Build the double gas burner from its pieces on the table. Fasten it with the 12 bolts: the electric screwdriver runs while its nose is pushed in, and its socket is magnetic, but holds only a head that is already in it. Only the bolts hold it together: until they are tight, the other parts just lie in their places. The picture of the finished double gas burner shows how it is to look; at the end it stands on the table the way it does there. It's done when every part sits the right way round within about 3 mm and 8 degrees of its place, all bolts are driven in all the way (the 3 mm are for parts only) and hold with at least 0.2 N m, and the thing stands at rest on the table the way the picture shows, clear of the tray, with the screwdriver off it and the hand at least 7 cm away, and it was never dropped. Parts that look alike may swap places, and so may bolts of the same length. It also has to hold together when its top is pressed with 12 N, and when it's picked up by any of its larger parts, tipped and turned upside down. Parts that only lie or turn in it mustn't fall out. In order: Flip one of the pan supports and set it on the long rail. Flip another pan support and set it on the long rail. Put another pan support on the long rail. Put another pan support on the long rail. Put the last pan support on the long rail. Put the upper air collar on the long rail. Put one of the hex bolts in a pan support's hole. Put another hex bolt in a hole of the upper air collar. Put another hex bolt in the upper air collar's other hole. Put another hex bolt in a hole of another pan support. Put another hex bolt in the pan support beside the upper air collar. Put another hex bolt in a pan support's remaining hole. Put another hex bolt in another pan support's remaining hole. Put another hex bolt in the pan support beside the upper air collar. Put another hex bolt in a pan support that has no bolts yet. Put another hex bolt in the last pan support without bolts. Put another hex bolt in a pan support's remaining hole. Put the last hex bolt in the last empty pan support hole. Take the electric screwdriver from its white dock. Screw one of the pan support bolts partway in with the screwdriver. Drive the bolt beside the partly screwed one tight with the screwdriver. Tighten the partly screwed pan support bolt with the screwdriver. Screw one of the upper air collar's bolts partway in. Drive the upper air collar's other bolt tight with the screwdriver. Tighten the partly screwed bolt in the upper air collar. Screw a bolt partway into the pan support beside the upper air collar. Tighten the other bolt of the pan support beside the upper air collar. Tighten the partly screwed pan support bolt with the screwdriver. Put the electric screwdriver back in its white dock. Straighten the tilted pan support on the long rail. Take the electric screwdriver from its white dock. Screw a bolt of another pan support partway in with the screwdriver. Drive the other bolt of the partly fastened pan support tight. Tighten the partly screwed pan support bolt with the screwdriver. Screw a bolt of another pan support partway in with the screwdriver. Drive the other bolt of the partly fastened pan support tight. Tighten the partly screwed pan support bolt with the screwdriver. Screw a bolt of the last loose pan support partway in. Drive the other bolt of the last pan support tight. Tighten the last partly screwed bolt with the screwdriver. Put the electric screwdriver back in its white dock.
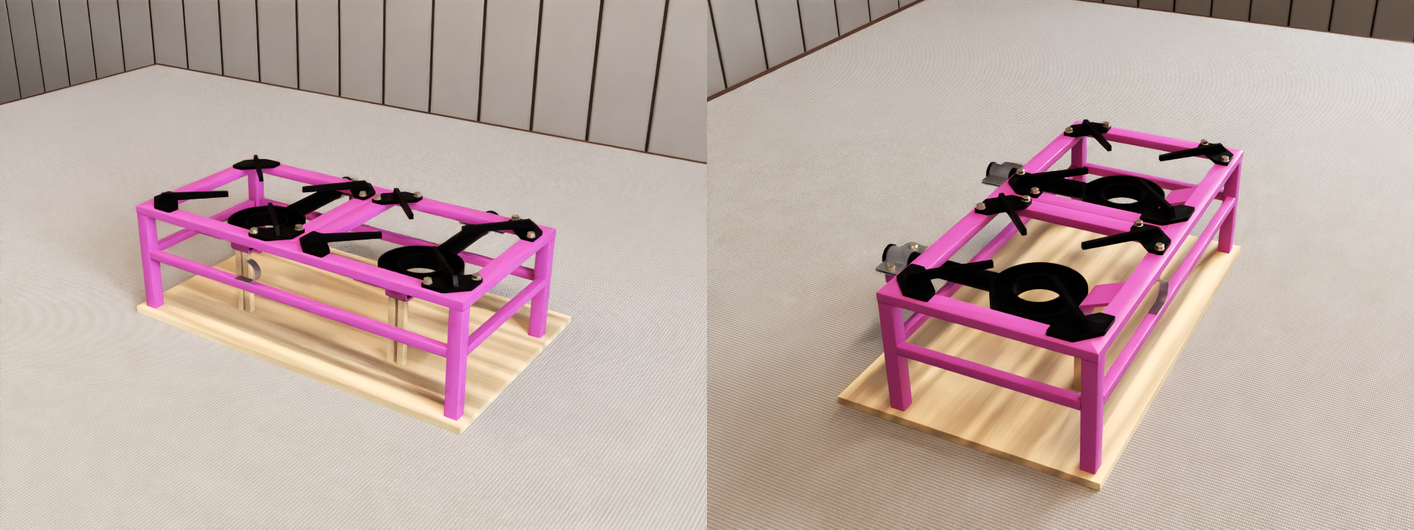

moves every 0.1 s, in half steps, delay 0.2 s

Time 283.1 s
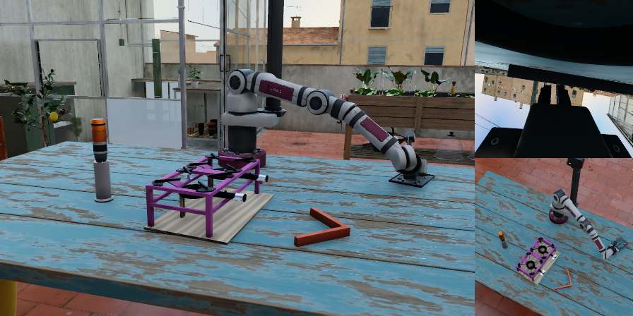C514 R648583560553539575417507555007

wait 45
R500500500
R497484497501502502500
R491462492502504506500
R468462474506510519500
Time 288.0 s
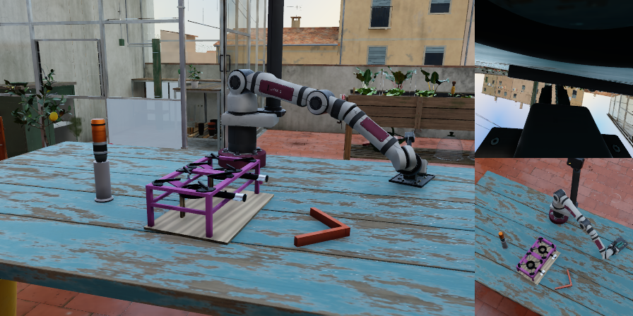C514 R648583560554539575417507556006

R439474453512516534500
R420482446515522544500
R412488448516524548500
R411490453514526548500
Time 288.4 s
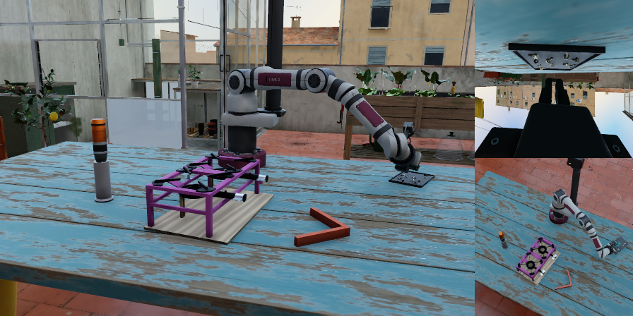C514 R638576552554544571424489564006

R414488454511526547500
R415482456509528545500
R414476454509530545500
R413472450506530544500
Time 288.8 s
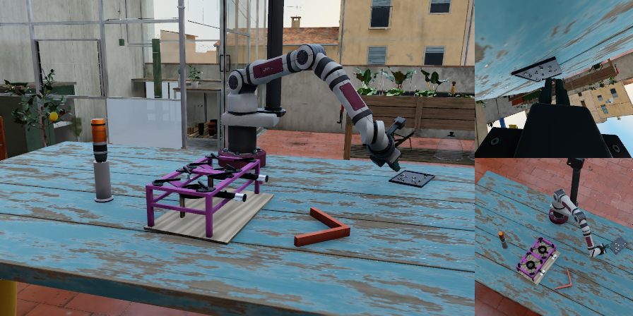C514 R619573542552556565448460576006

R411470444504532543500
R413472444501534541500
R414476448501534541500
R413482450503536539500
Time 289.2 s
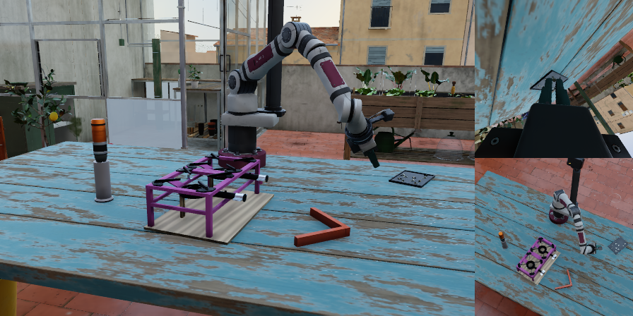C514 R600567531548569554483446583006

R413486450500538537500
R411486451500540537500
R410486453500540537500
R406486454500540537500
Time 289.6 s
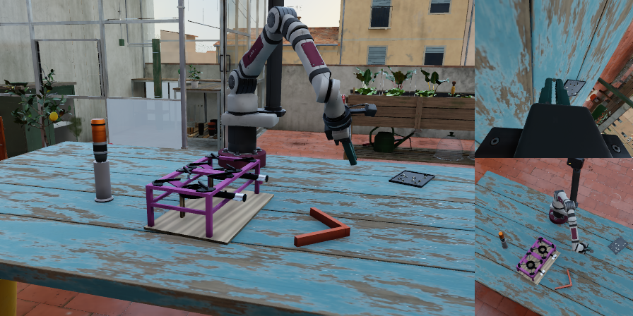C514 R581563520541581542522446581006

R404488455500542537500
R406490454500542537500
R408492454500542537500
R408494454500544535500
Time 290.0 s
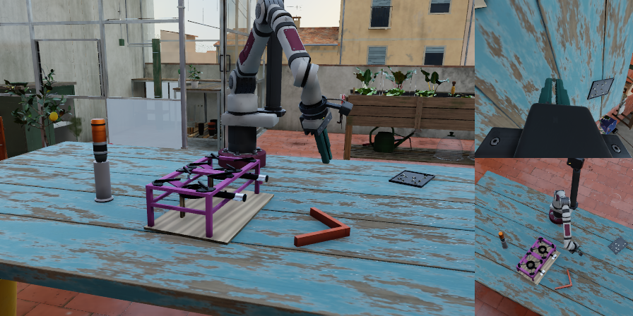C514 R561560510531590532559456568006

R408494456500546535500
R408494456497546534500
R410494455497546534500
R415496456497544532500
